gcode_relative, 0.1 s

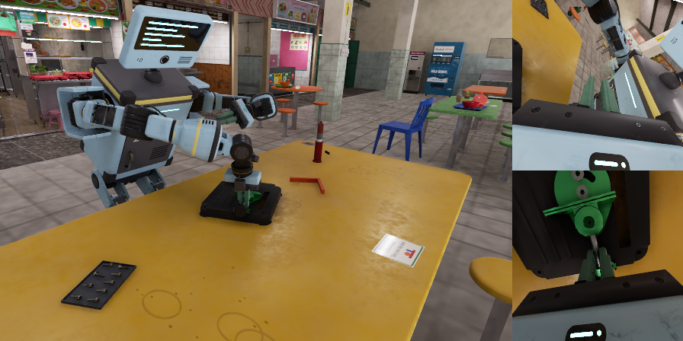R 628 -23 52, -6 16 -99, 91 42 1, 9. L 384 119 280, -30 -94 -18, -71 9 70, 13. Base. Camera 1244 -763 529, -57 74 -35, 79 62 3

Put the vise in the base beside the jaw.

T1 G91 G1 X-0.2 Y0.1 Z-0.6 A-0.2 B0.1 C0.0 S0.0
